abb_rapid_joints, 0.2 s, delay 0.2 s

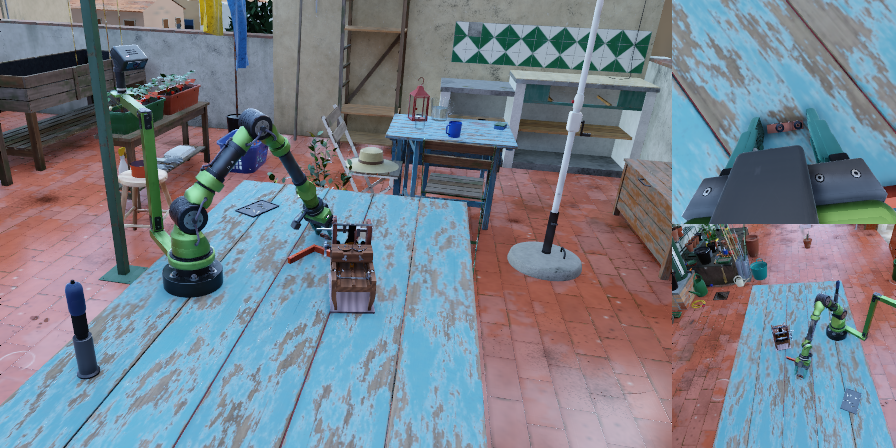R joints 2 37 9 110 13 5 -29, 506 67 18, 48 14 -86, 29 -96 0, 58. Camera -461 -1364 811, 53 75 -40, 83 -56 4
MoveAbsJ [2.3,36.8,9.1,109.7,12.9,5.1,-28.8], vmax, fine, tool0;
g_MoveTo 57.6;

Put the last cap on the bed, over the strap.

MoveAbsJ [-12.6,43.7,-7.8,89.3,-1.4,45.8,-29.2], vmax, fine, tool0;
